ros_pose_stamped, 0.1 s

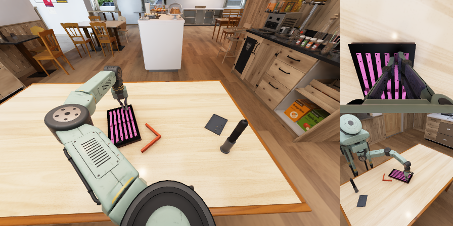R 820 284 41, 1 4 -100, 35 -94 -3, 6. Base. Head -2 45. Camera 237 -3 558, 71 -2 -71, -4 -100 0
pose: {position: {x: 0.8200, y: 0.2839, z: 0.0413}, orientation: {x: -0.984, y: -0.176, z: -0.007, w: 0.018}}
gripper: {position: 0.0059}
base: {forward: 0.0000, left: 0.0000, turn_left: 0.000}
head: {pan: -0.035, tilt: 0.787}

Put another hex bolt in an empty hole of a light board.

pose: {position: {x: 0.8190, y: 0.2829, z: 0.0413}, orientation: {x: -0.984, y: -0.176, z: -0.007, w: 0.018}}
gripper: {position: 0.0036}
